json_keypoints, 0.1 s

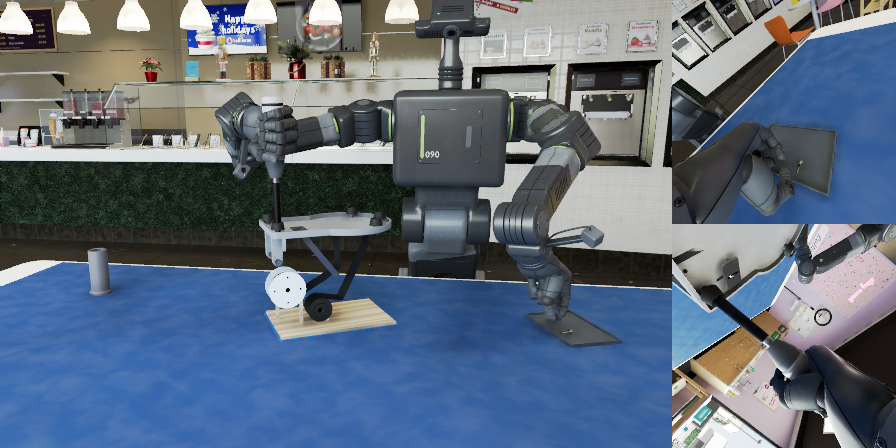R 684 -304 339, 100 2 -10, -3 99 -12, 0, tips 36 63 103, 20 35 71, 5 34 71, -9 30 66, -21 28 66. L 536 187 22, 6 13 -99, 89 -46 -1, 3, tips 17 -34 106, 18 -60 108, 7 -44 74, -10 -40 66, -21 -39 59. Base. Camera 1491 -43 381, -97 -17 -20, -18 98 -1
{"right": {"points": [564.9, -306.5, 350.1, 684.6, -314.2, 339.9, 684.0, -294.3, 337.5], "thumb": [35.6, 63.1, 102.8], "index": [19.7, 35.4, 71.3], "middle": [5.3, 33.9, 71.0], "ring": [-9.0, 29.8, 66.2], "little": [-20.9, 28.5, 65.8]}, "left": {"points": [529.2, 171.6, 140.9, 546.4, 181.8, 22.1, 526.3, 192.2, 22.2], "thumb": [17.1, -34.2, 106.2], "index": [18.0, -60.0, 108.1], "middle": [6.6, -43.6, 74.4], "ring": [-9.8, -40.0, 66.2], "little": [-20.9, -39.4, 59.3]}, "base": [0.0, 0.0, 0.000]}

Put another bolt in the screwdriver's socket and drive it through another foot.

{"right": {"points": [565.5, -305.6, 341.9, 685.3, -313.3, 332.7, 684.7, -293.4, 330.2], "thumb": [34.3, 65.4, 101.7], "index": [21.6, 45.4, 55.2], "middle": [4.8, 42.9, 57.0], "ring": [-10.2, 43.7, 54.1], "little": [-22.2, 40.4, 46.2]}, "left": {"points": [529.6, 171.5, 140.8, 546.9, 181.7, 21.9, 526.8, 192.2, 22.0], "thumb": [17.1, -33.7, 106.2], "index": [17.8, -60.1, 108.0], "middle": [6.6, -43.7, 74.6], "ring": [-9.9, -40.0, 66.3], "little": [-20.7, -39.4, 59.3]}}
